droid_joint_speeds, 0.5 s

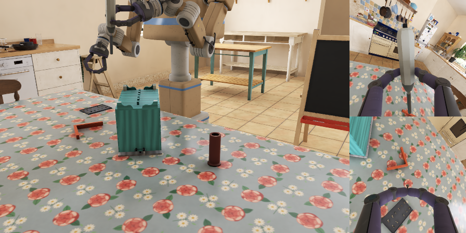R joints 11 3 -23 114 21 -89 47, 458 -178 232, 55 11 -83, 63 -70 33, 0, tips 0 -7 130, 0 6 130. L joints 34 1 11 105 -52 -52 153, 613 198 484, 91 -36 -19, -23 -84 50, 23, tips 0 20 145, 0 -20 146. Torso joints 636. Base. Camera 1268 1015 494, -72 -61 -33, -64 77 -1

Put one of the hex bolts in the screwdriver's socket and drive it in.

[0.54, 0.16, -0.73, -0.18, 0.21, 0.17, 0.60, 1.00, 0.000, 0.000, 0.000, 0.000, 0.000, 0.000, -0.04, -0.21, -0.59, 0.04, 0.94, -0.34, -0.12, 0.94, 0.000, 0.000, 0.000, 0.000, 0.000, 0.000, -0.001, 0.000, 0.000, 0.000]
